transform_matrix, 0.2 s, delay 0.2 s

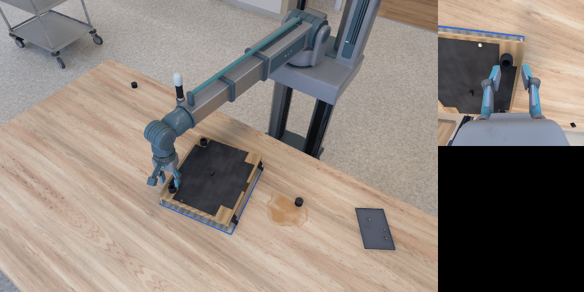R 801 -82 101, 0 0 -100, 34 -94 0, 42. Base. Camera 1215 450 1032, -52 -40 -76, -59 80 -2
matrix: 0.940 0.340 -0.001 0.801 0.340 -0.940 -0.002 -0.082 -0.001 0.002 -1.000 0.101; gripper: 0.042
base: 0.000 0.000 0.000

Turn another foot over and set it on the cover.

matrix: 0.970 0.242 -0.020 0.744 0.241 -0.970 -0.021 -0.174 -0.024 0.015 -1.000 0.104
